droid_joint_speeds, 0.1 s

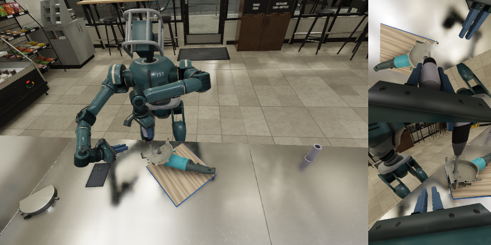R joints 64 31 -59 60 -52 110 -97, 455 -140 912, -63 66 -42, 73 69 0, 12. L joints 110 13 -96 84 -71 90 21, 459 2 1008, 0 0 -100, -75 -66 0, 38. Torso joints 329. Base. Camera 1075 204 1618, -75 -2 -67, 2 100 -6

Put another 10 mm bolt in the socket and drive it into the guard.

[0.00, 0.00, 0.00, 0.01, 0.00, 0.00, 0.00, 0.89, -0.01, 0.00, 0.00, 0.01, -0.01, -0.01, 0.01, 1.00, -0.001, 0.000, 0.000, 0.00]
